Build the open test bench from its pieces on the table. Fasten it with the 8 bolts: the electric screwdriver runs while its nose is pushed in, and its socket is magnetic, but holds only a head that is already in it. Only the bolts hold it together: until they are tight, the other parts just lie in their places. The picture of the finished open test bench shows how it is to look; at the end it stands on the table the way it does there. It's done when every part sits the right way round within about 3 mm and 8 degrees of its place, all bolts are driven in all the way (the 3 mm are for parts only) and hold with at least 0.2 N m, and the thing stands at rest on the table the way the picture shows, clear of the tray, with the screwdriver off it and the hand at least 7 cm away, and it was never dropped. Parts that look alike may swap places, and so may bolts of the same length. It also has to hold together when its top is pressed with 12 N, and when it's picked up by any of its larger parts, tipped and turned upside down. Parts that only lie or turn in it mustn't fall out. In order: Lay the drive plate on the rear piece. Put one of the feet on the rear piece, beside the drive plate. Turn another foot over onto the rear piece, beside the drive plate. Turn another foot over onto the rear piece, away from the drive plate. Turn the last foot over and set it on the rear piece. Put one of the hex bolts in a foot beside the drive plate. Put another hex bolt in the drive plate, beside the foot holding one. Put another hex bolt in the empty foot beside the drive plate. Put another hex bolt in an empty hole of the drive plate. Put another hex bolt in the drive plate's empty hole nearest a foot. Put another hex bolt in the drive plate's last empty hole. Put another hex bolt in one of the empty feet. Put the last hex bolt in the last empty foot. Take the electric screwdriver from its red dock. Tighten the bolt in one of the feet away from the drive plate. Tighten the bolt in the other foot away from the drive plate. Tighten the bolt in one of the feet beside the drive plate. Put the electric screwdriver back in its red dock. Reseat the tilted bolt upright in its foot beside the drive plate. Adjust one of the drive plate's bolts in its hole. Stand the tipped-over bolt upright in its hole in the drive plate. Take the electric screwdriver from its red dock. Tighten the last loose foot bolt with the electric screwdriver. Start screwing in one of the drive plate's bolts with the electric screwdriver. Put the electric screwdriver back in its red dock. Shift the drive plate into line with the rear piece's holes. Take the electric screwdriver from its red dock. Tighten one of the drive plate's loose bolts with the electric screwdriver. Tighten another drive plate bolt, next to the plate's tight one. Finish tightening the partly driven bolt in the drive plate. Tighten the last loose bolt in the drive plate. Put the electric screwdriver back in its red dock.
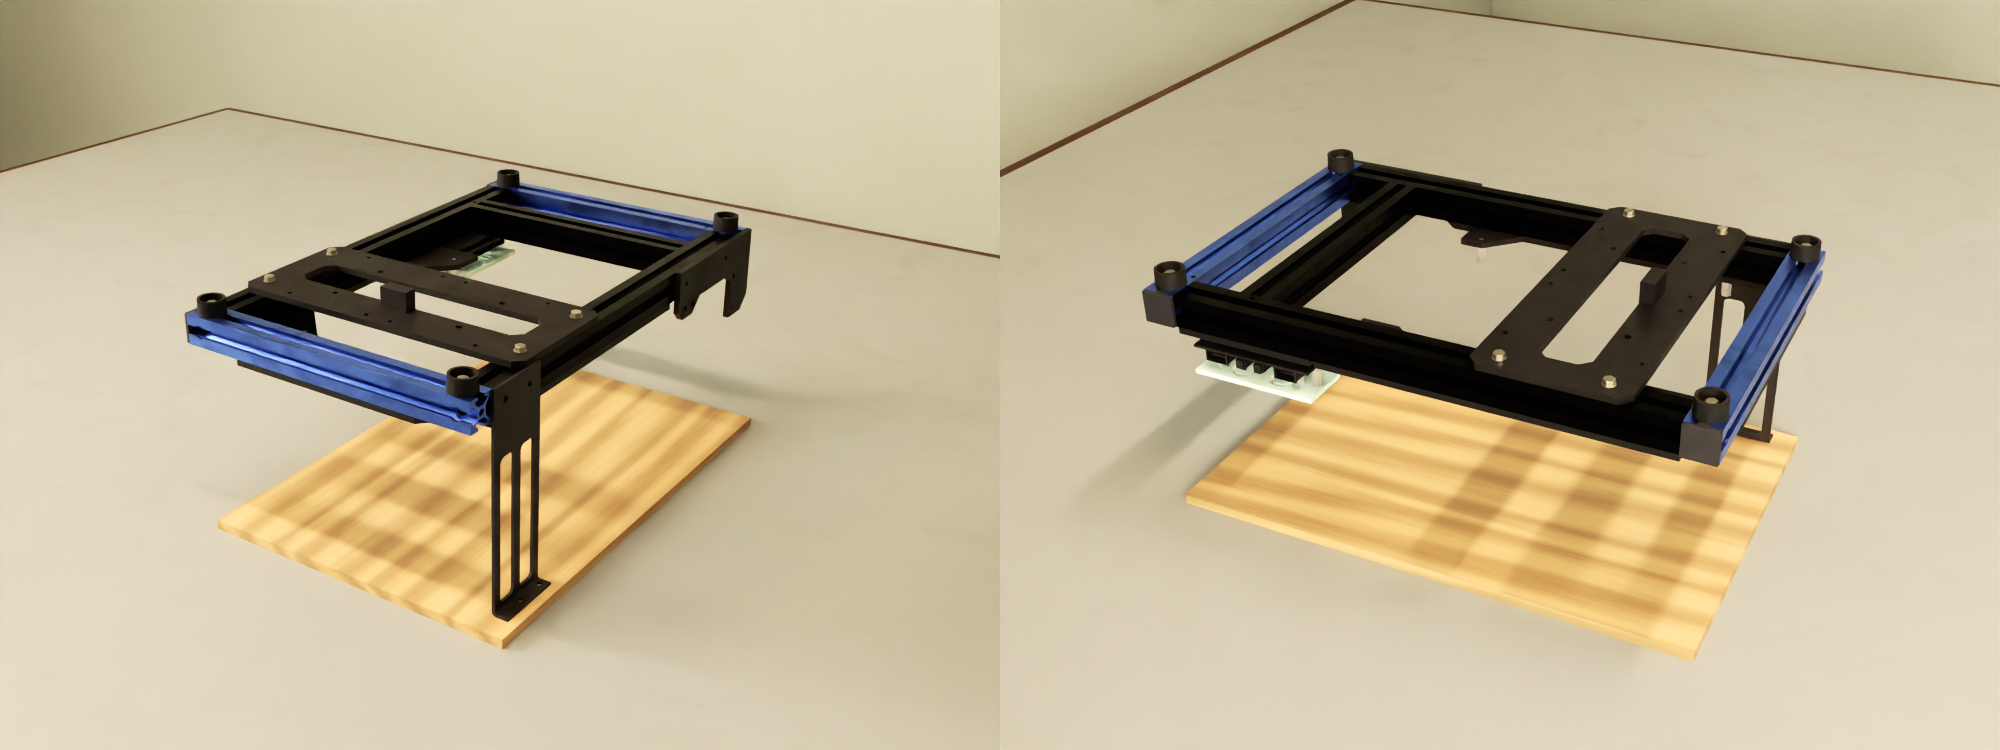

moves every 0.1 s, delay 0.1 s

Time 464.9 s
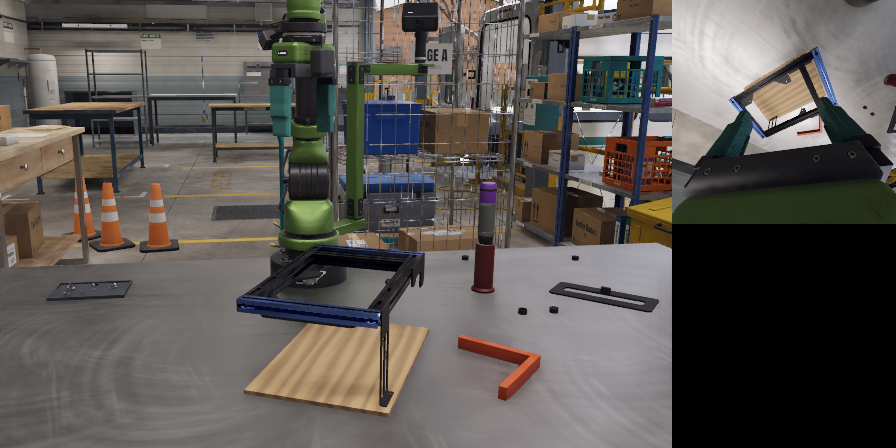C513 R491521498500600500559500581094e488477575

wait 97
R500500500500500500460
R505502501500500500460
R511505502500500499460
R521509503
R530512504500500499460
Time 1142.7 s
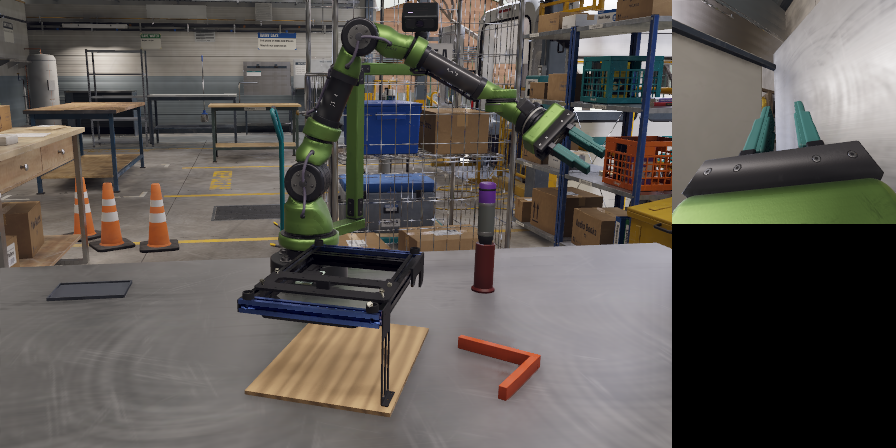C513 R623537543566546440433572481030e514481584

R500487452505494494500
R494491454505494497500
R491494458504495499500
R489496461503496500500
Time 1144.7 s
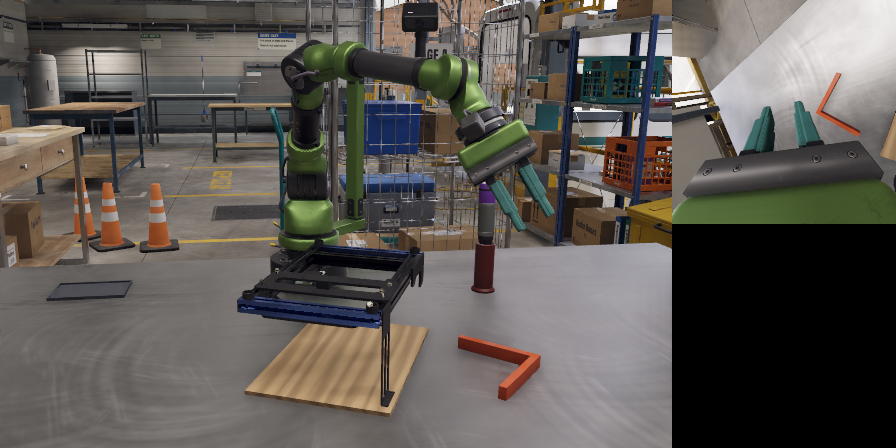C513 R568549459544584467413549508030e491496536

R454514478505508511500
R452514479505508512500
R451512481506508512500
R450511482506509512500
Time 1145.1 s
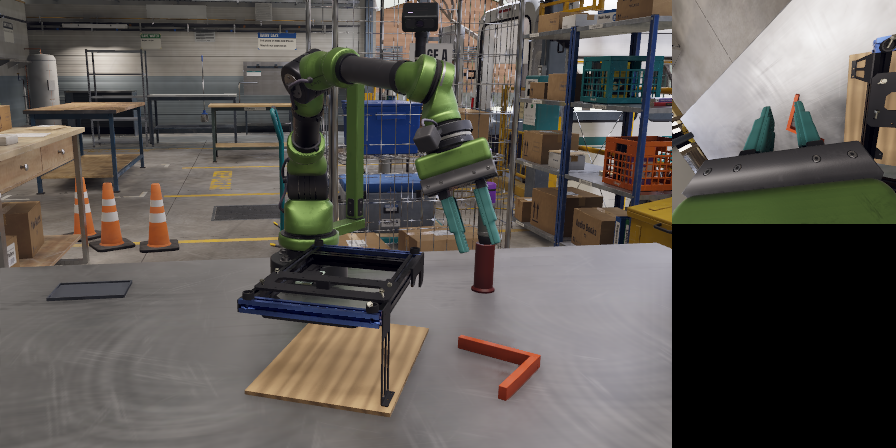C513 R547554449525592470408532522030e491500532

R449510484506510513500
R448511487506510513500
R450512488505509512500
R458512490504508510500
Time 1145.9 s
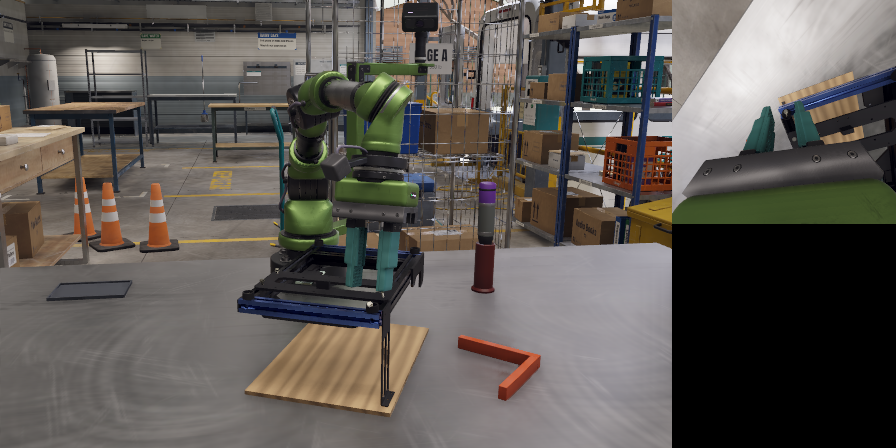C513 R513565439491598482411501546030e493510524

R499505499
hold
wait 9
R500501500
hold
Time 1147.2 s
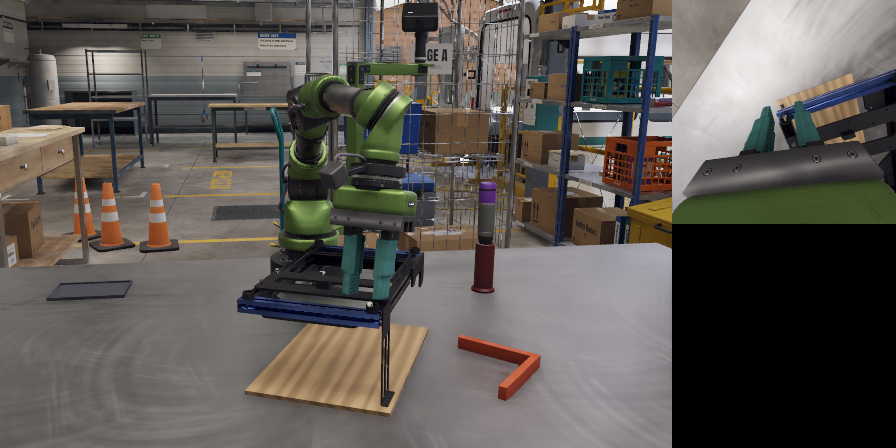C513 R512566439490598482411500546030e493511523

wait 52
R500500500500500500480
hold
R500501499500501500500
R500502499500503500500
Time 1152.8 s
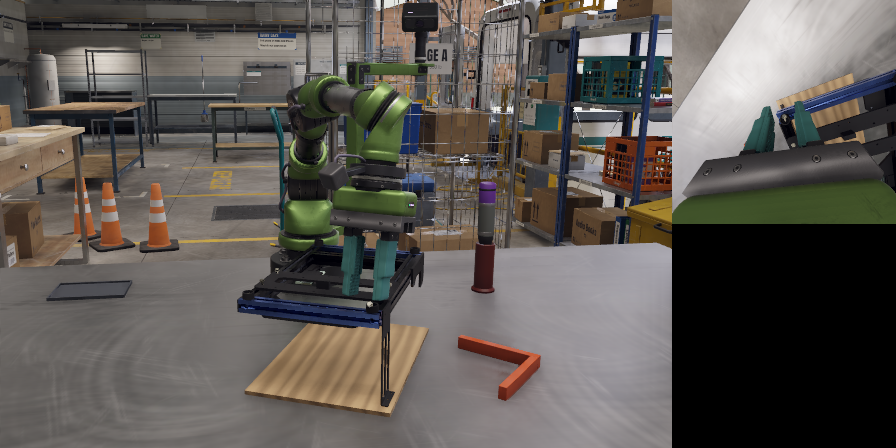C513 R512567439490598482411500546026e493511523

R500502499500503500500
R500502499500502500500
R500503499
hold
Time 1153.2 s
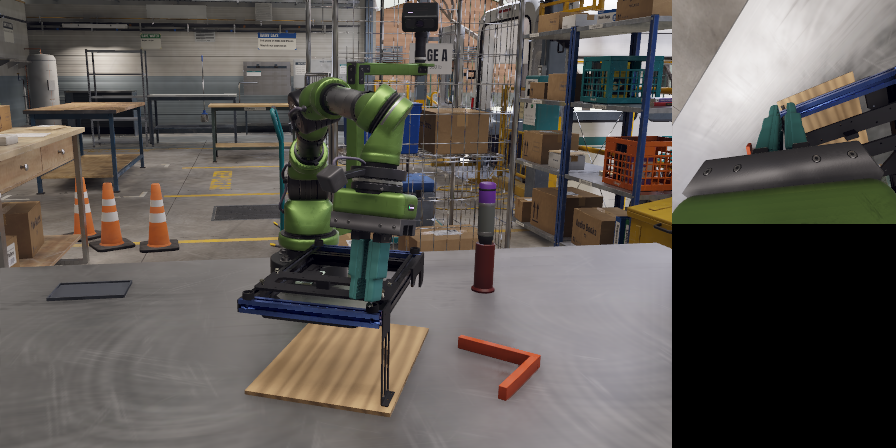C513 R512567438490598482413500549010e494512523

hold
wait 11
R501500500
hold
hold
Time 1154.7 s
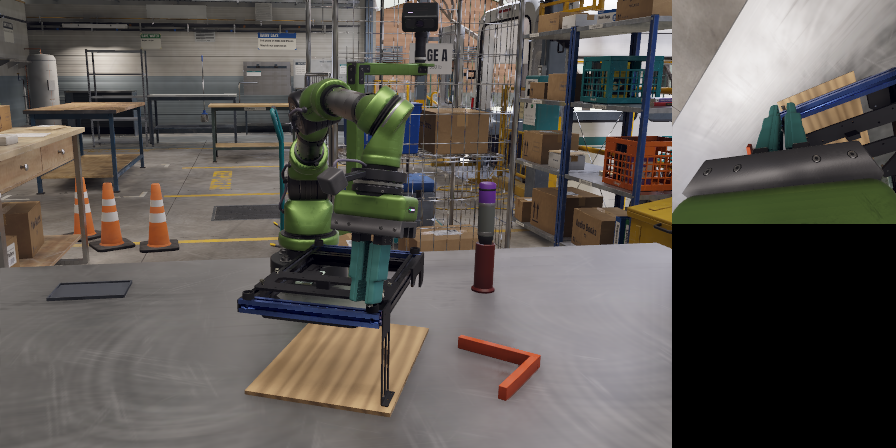C513 R512568438490598482413500549010e494513523

hold
hold
hold
hold
hold
hold
hold
hold
hold
hold
R499500501
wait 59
R500501499
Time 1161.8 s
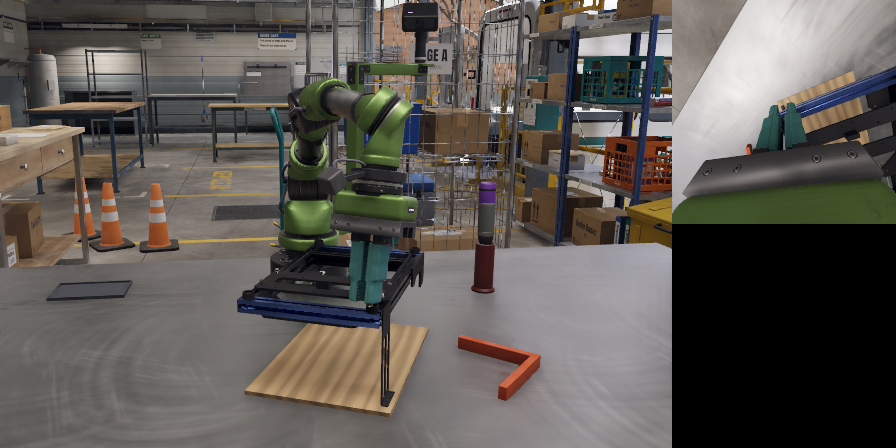C513 R512568439490598482413500550010e494512523

R500502499
R501503500
R501503501
R501502501
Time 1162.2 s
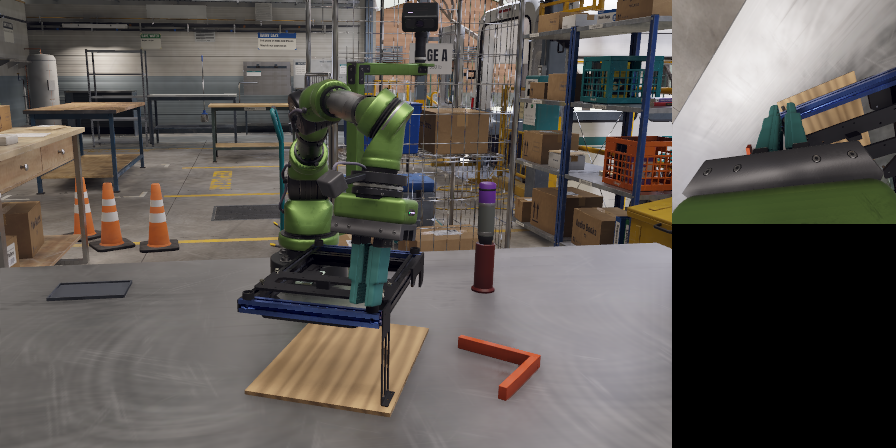C513 R512569438490598482413500550010e494513523

R500501500
R500501500
hold
R499501500
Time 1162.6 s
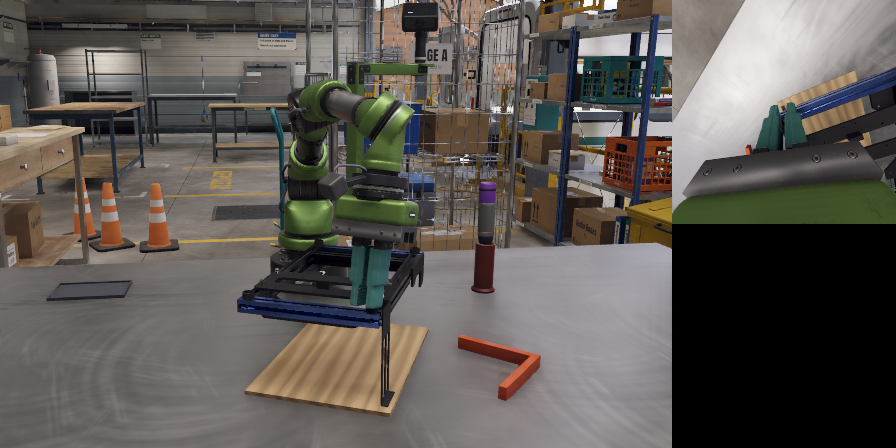C513 R513569439490598482413500549010e493512523

hold
hold
hold
hold
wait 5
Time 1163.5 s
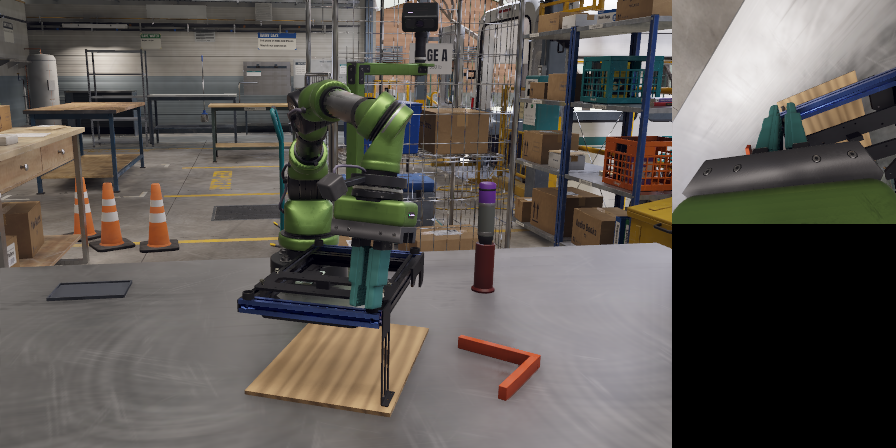C513 R512570439490598482413500550010e493512523

hold
hold
hold
hold
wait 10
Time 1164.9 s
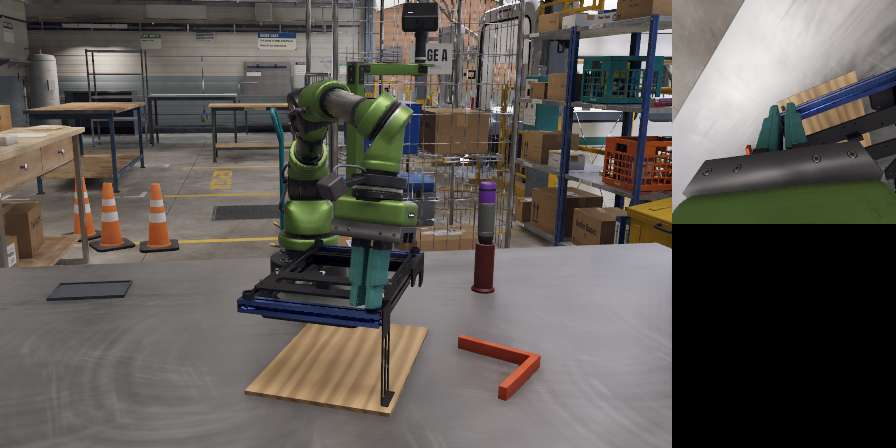C513 R512570439490598482413500550010e493512523

hold
hold
hold
hold
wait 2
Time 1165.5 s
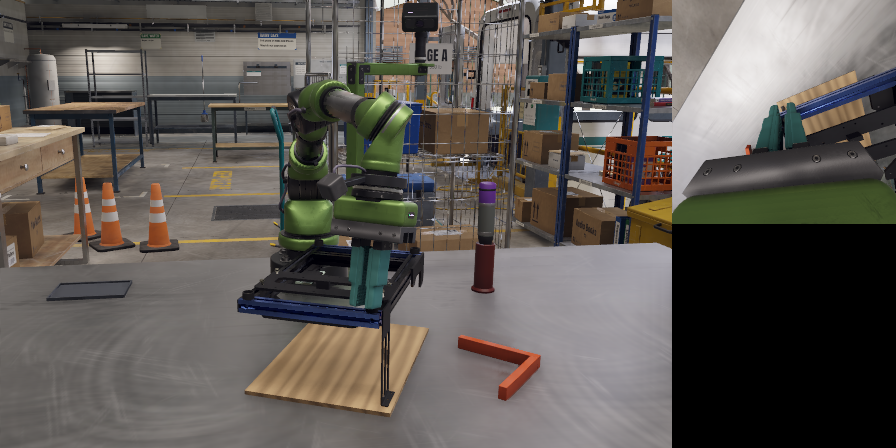C513 R512570439490598482413500550010e493512523

hold
hold
hold
hold
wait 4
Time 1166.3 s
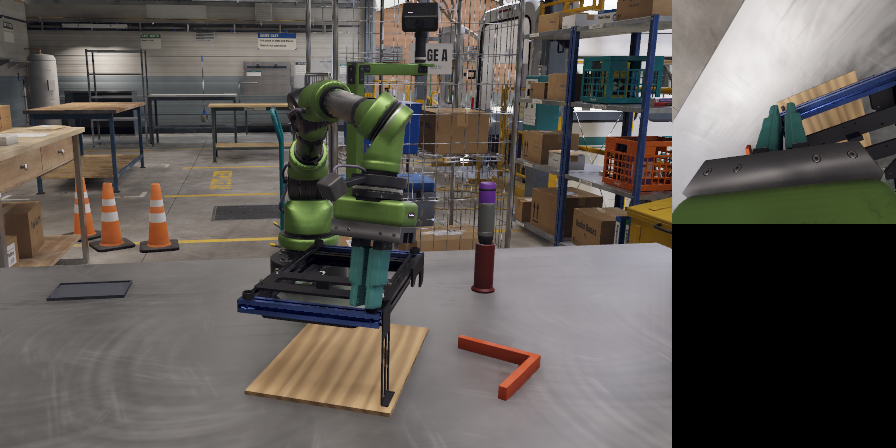C513 R512570439490598482413500550010e493512523

hold
hold
hold
hold
hold
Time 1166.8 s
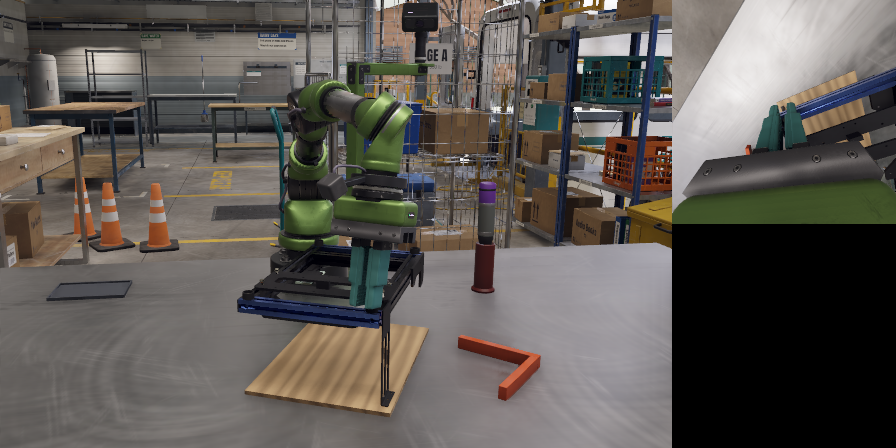C513 R512570439490598482413500550010e493512523

hold
hold
hold
R500501500500500500490
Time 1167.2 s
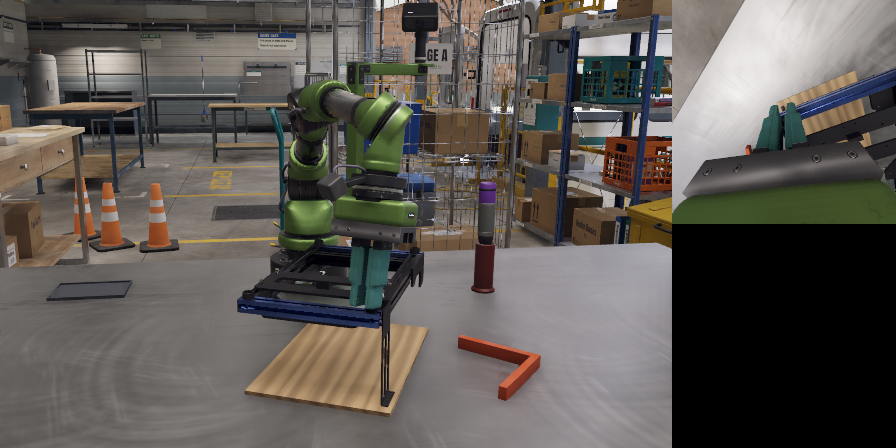C513 R512570439490598482413500550010e493512523

hold
hold
hold
hold
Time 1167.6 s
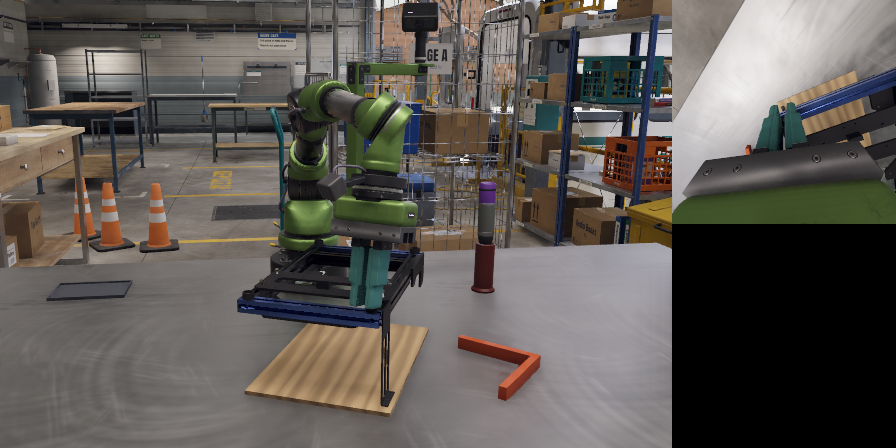C513 R512570439490598482413500550007e493512523

hold
hold
hold
hold
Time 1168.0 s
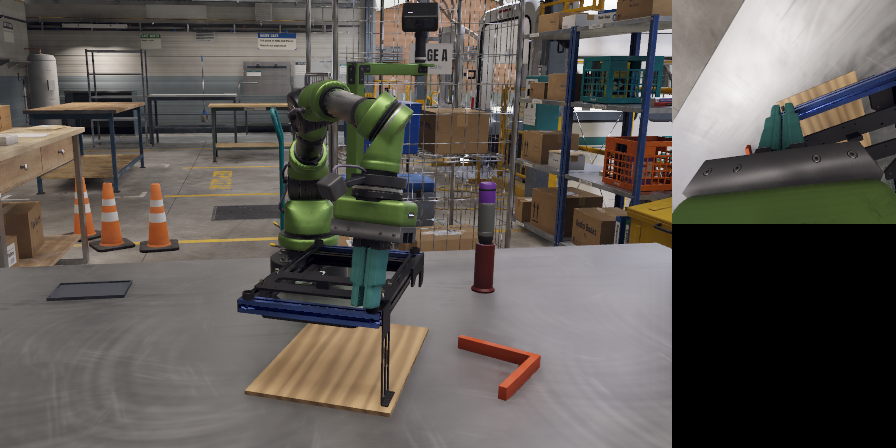C513 R512570439490598482413500550006e493512523

hold
hold
hold
hold
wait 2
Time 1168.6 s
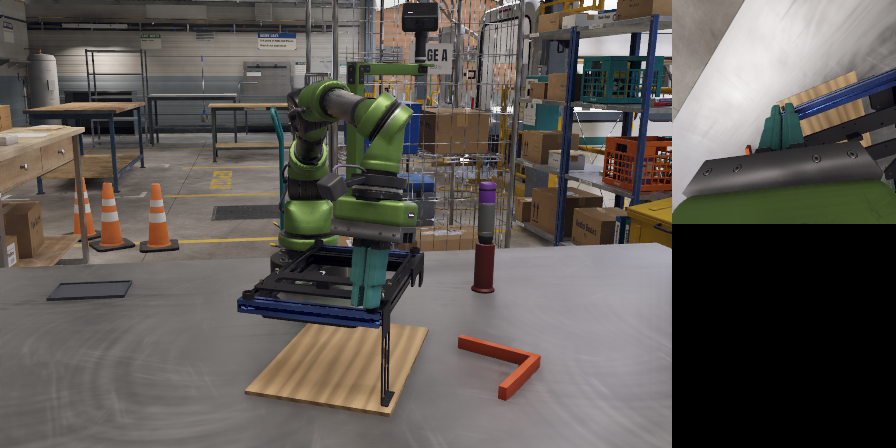C513 R512570439490598482413500550006e493512523

hold
hold
hold
hold
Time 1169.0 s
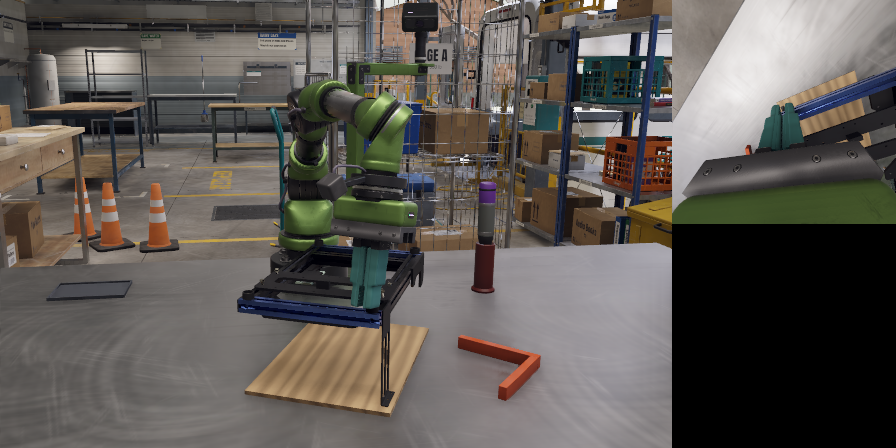C513 R512570439490598482413500550006e493512523

hold
hold
hold
hold
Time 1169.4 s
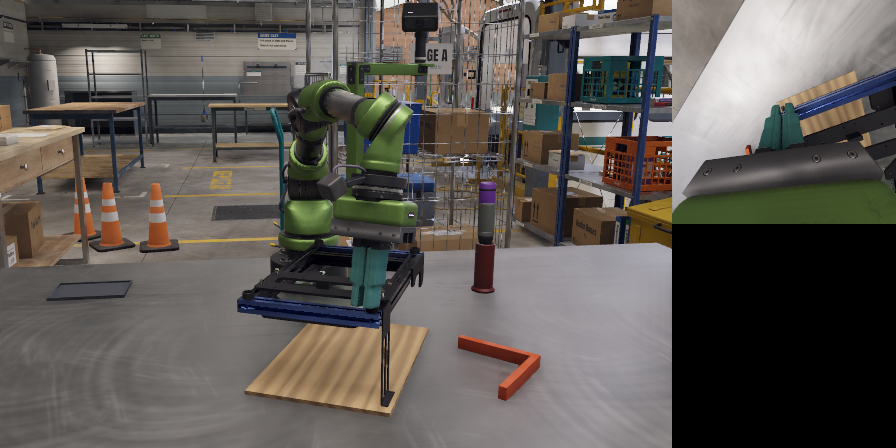C513 R512570439490598482413500550006e493512523

hold
hold
hold
hold
hold
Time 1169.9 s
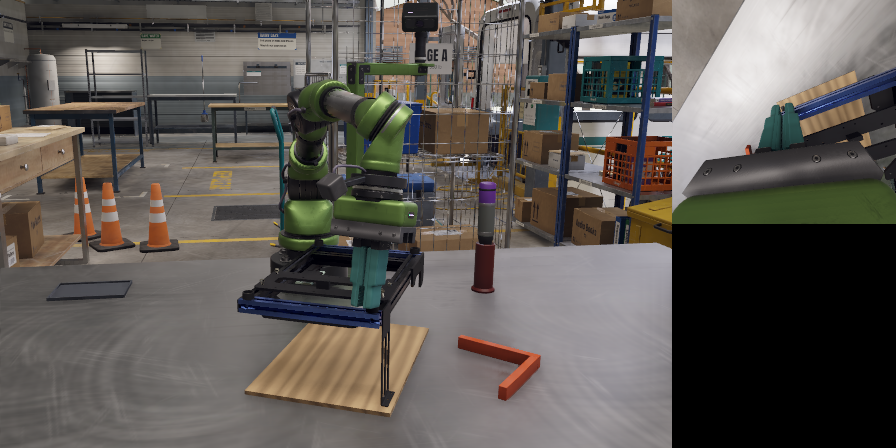C513 R512570439490598482413500550006e493512523

hold
hold
hold
hold
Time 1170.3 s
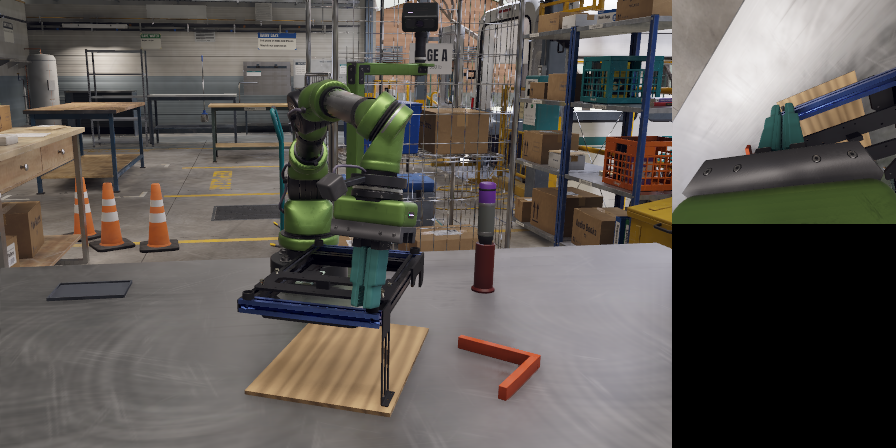C513 R512570439490598482413500550006e493512523

hold
hold
hold
hold
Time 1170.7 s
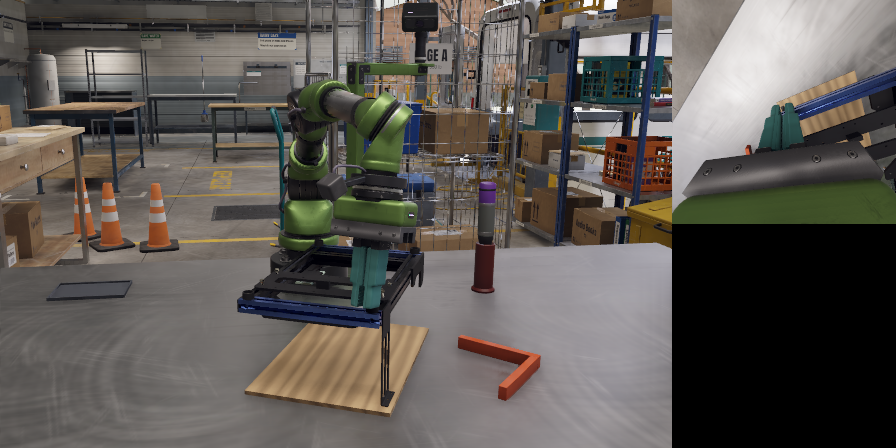C513 R512570439490598482413500550006e493512523

hold
hold
hold
hold
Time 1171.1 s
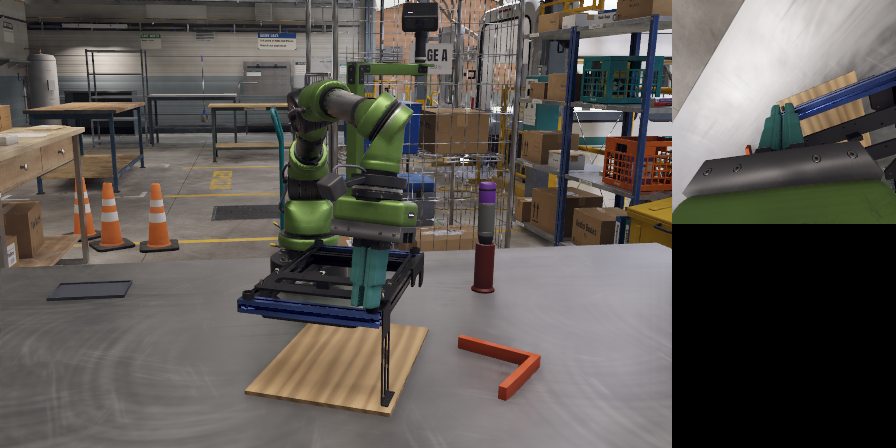C513 R512570439490598482413500550006e493512523

hold
hold
hold
hold
hold
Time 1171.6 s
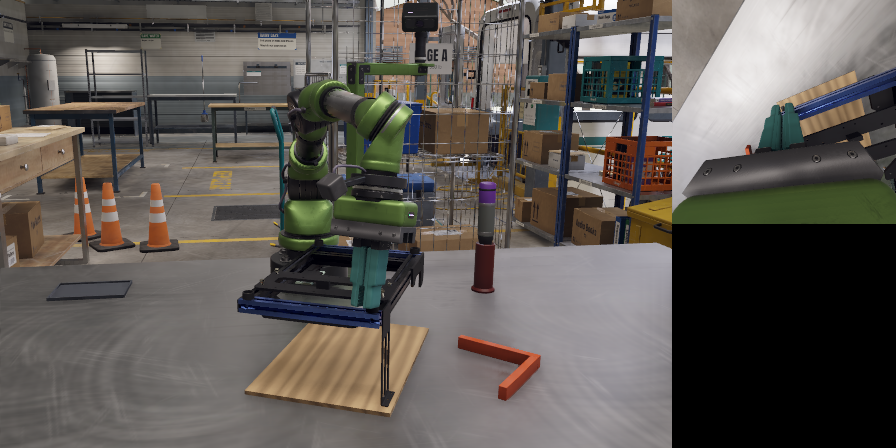C513 R512570439490598482413500550006e493512523

hold
hold
hold
hold
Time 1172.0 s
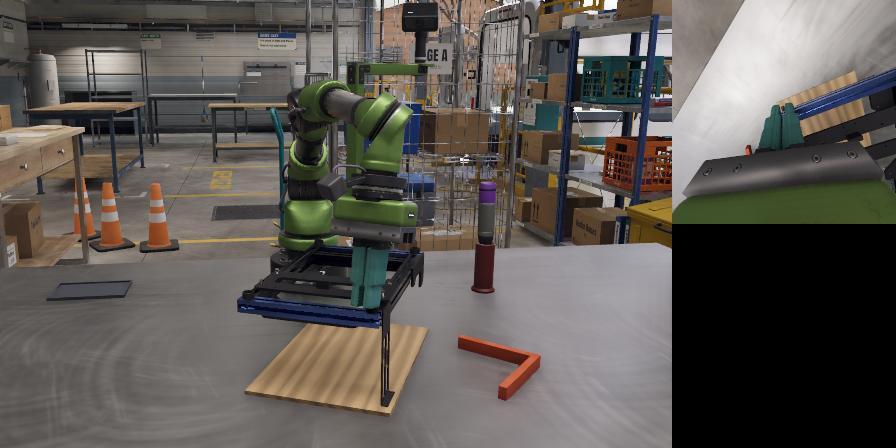C513 R512570439490598482413500550006e493512523

hold
R501500500
hold
R500499500
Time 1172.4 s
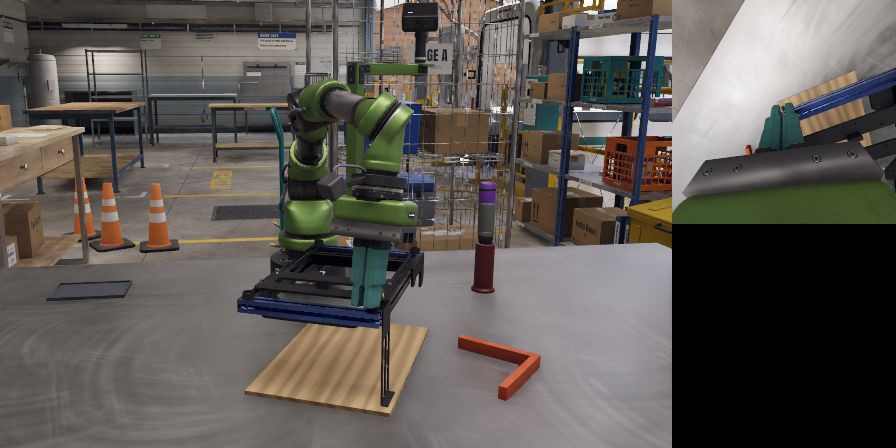C513 R512570439490598482413500550006e493512523

R500498500
R500496499
R501494499
R501492499500501501500
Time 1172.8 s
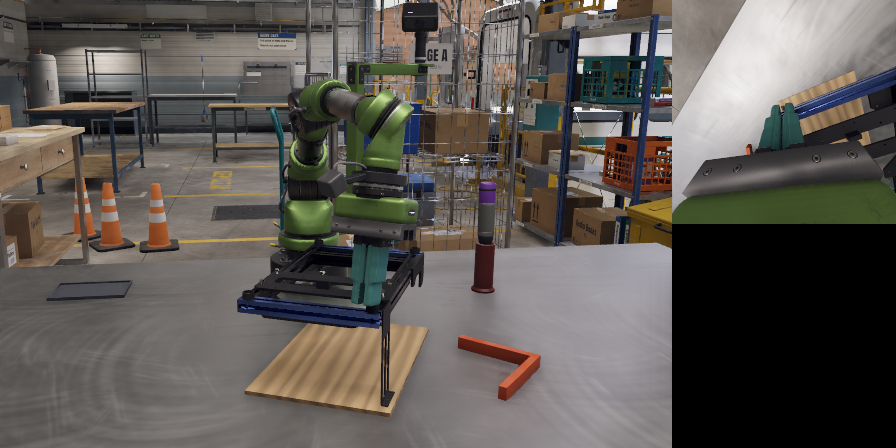C513 R512568438490598482413500550006e494512523

R500488500499502502500
R499488500498504505500
R498492500497506509500
R498498500496507512500
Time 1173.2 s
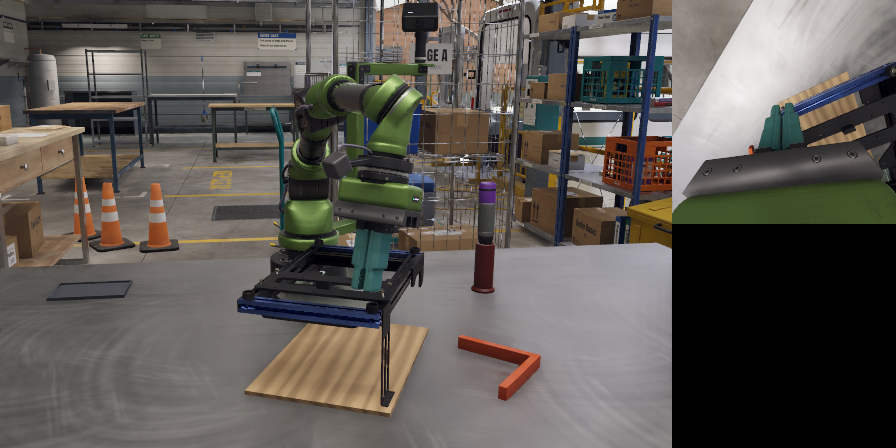C513 R512564438483597480416496554006e496512523

R498499500494508514500
R498500500493508514500
R498499500492507513500
R499498499490506513500
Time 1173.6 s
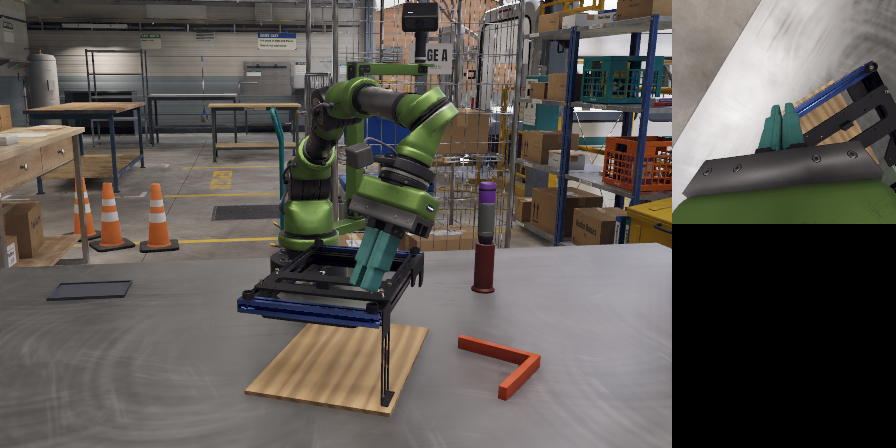C513 R511563438462589475424486564006e503512525

R500498498489505513500e511498505
R501498498489505512500
R503497498488504511500
R504497498487503511500
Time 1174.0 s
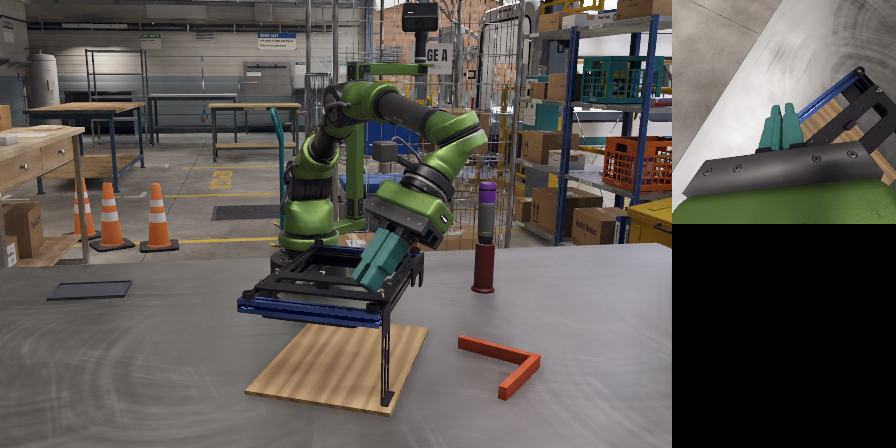C513 R512563438444575465433484572006e509511527

R505497497486502510500
R507498496486501509500
R508499496485500509500
R508500496486499508500
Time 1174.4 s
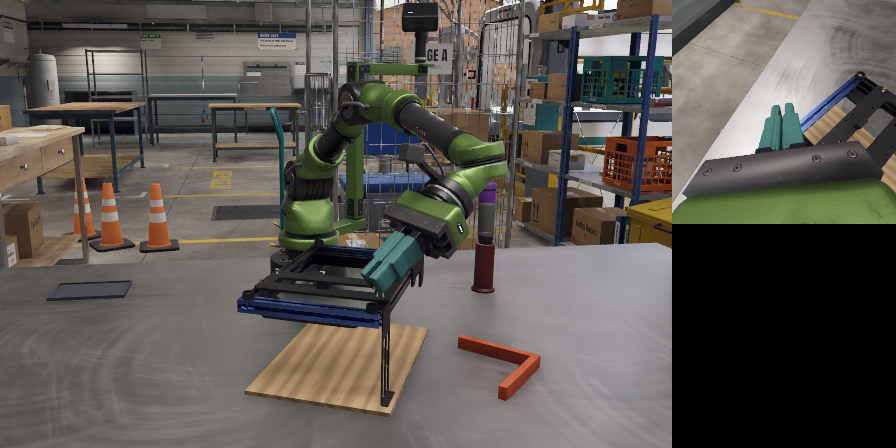C513 R514561436433556452437491577006e515511530

R508500497488498506500
R507501499490498504500
R506502499493499503500
R504503498496500502500
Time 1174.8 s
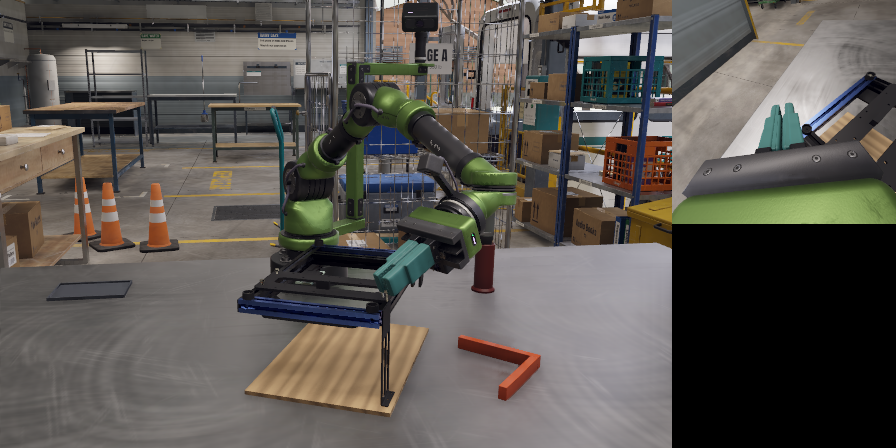C513 R518562435430541441435499576006e520511532

R502505499
R500505500499500500500
hold
hold
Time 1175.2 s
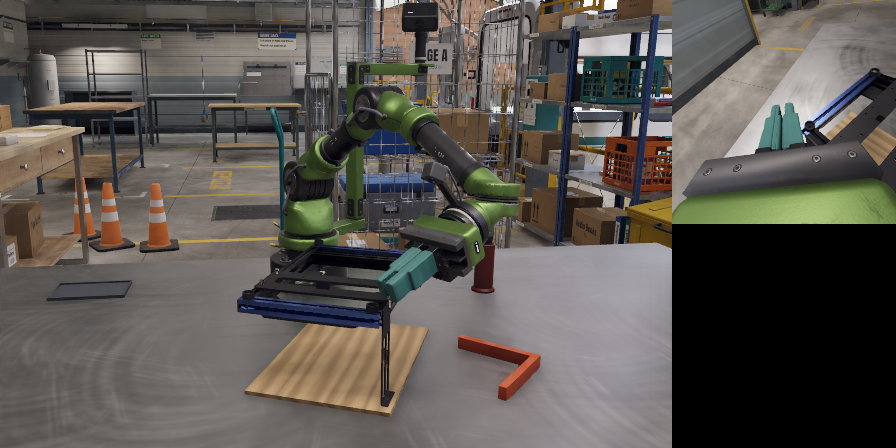C513 R518563435430539440435501576006e521513531

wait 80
R499500501
R498500503
R497500505
R496501506
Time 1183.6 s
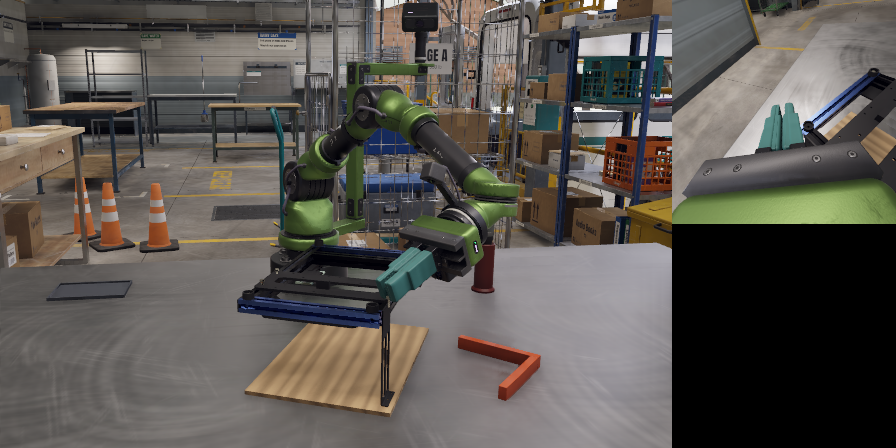C513 R518563435430539440435501576006e521512532

R495501507
R494501507
R493501507
R494500507
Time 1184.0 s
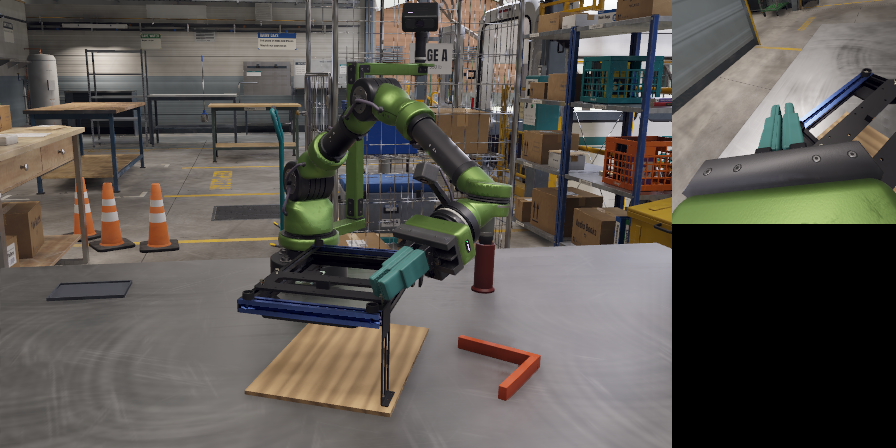C513 R516564438430539440435500576006e520509534

R495502507e494493502
R496503506
R498504504
R500505501
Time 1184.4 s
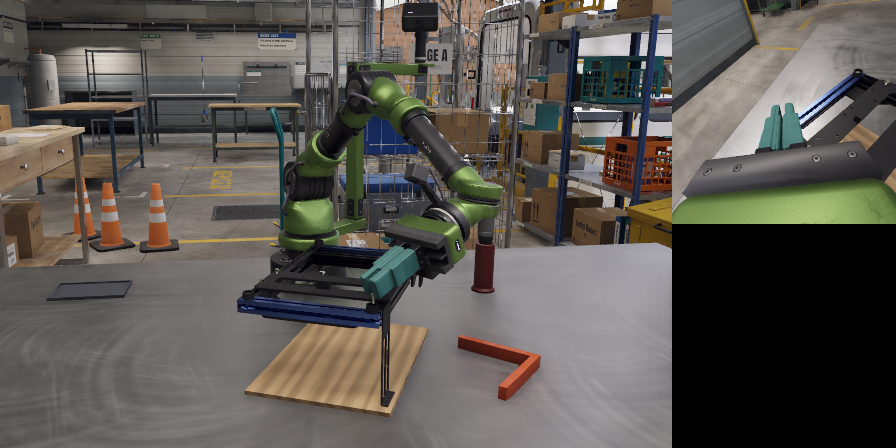C513 R513565441430539440435501576006e518506535

R501504500
R500502500
R500501500
hold
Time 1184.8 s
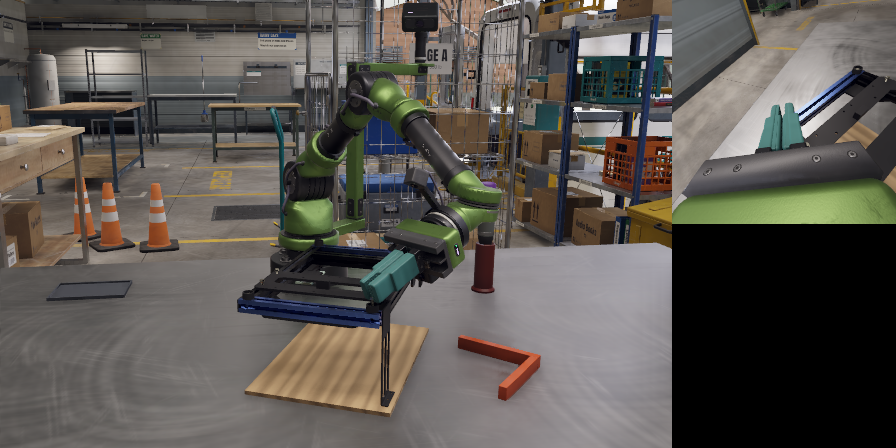C513 R513566442430539440435501576006e518507534

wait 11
R500501500
R500502500
hold
hold
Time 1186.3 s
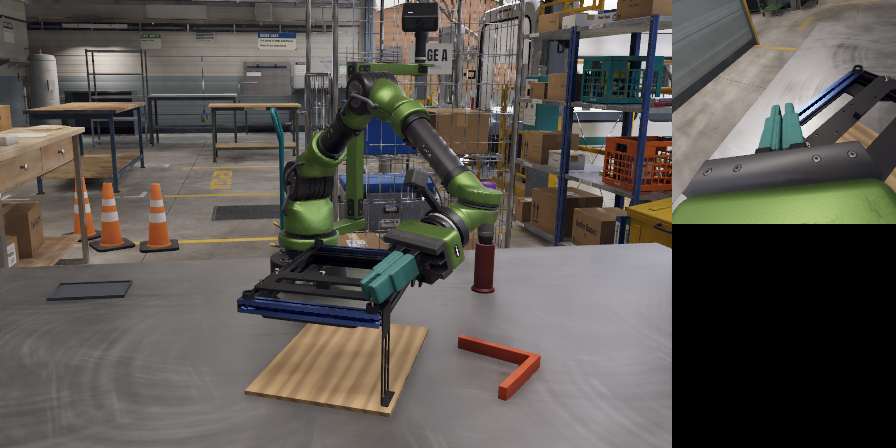C513 R513566442430538440435501576006e518507534

R499502500
hold
hold
hold
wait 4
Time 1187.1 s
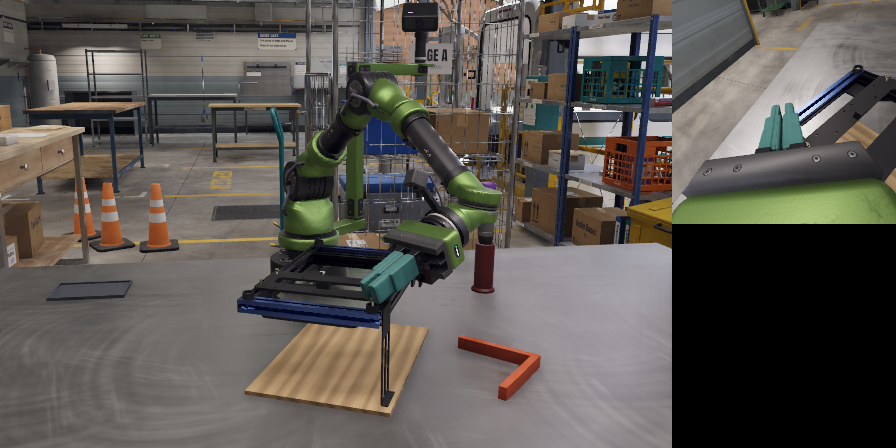C513 R513566442430538440435501576006e518507534

hold
hold
hold
hold
hold
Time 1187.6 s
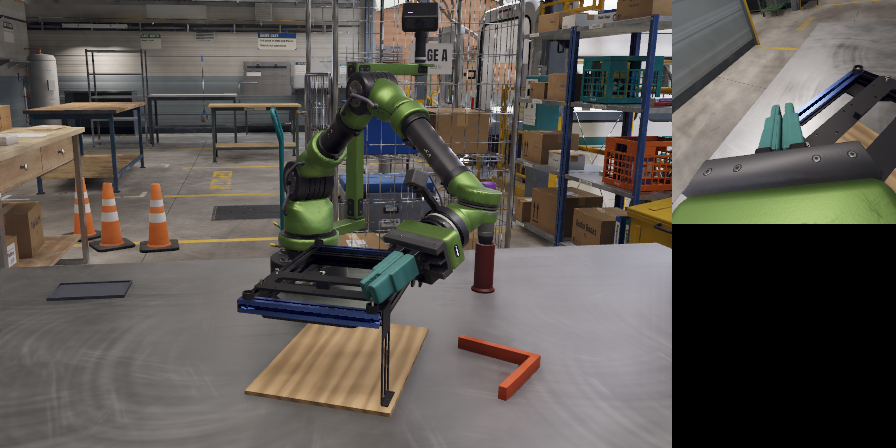C513 R513566442430538440435501576006e518507534

R500501500
R500501499
R501501500
hold
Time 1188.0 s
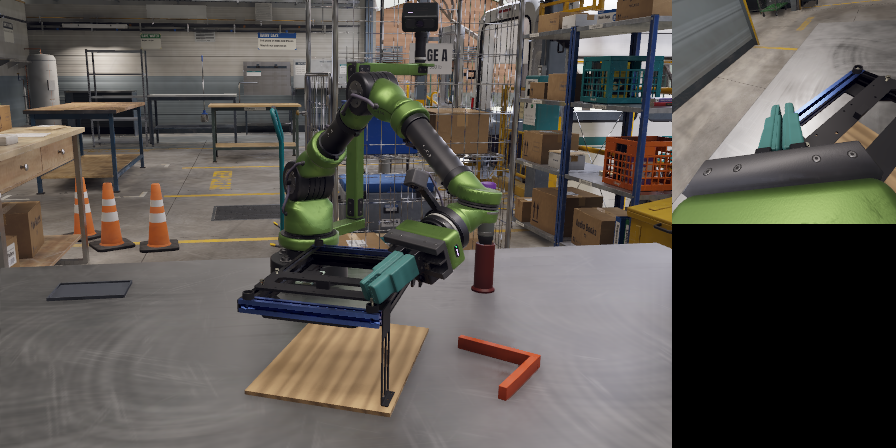C513 R513566441430539440435501576006e518507534

R500501501
R500501502
R499501502
hold
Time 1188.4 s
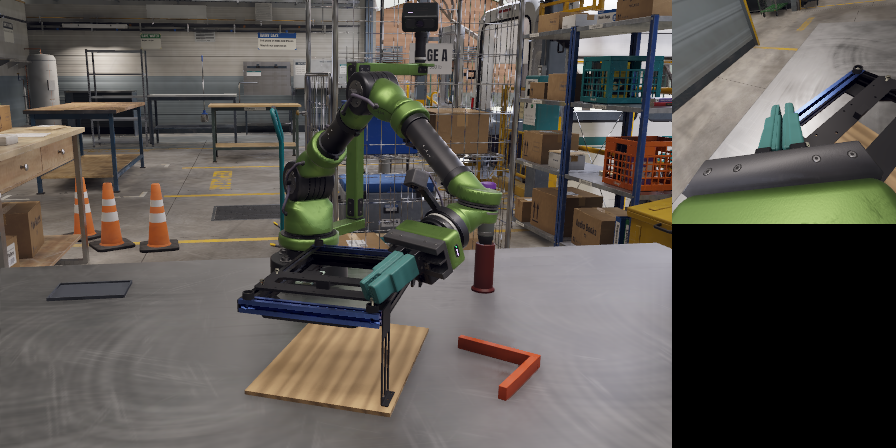C513 R513566442430538440435501576006e518507535

R499501499
R499501498501500500500
hold
R500501498
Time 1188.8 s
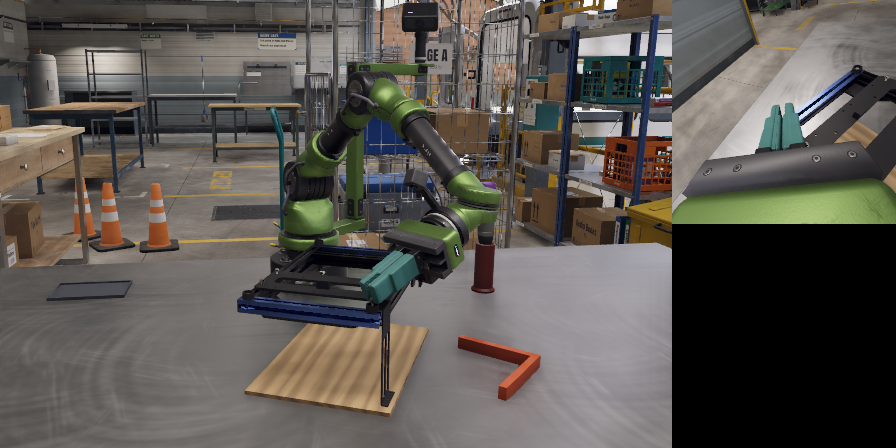C513 R513566442430539440435500576006e518507535

R501501498
hold
R501501499
R500501500
